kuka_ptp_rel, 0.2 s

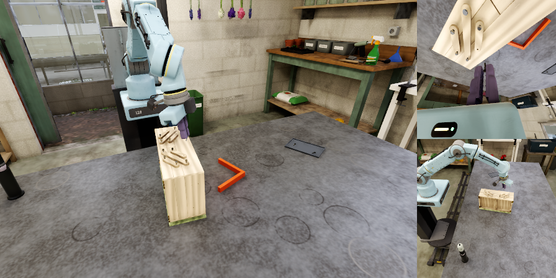R joints 1 53 2 64 -11 65 -72, 737 20 242, 13 12 -99, -78 63 -3, 6. Torso joints 579. Base. Camera 1273 -138 521, -81 35 -48, 40 91 -2

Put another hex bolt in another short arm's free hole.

PTP_REL {A1 5.78, A2 1.83, A3 7.40, A4 -2.08, A5 -0.36, A6 1.63, A7 -17.11}
GRIP(0.0)
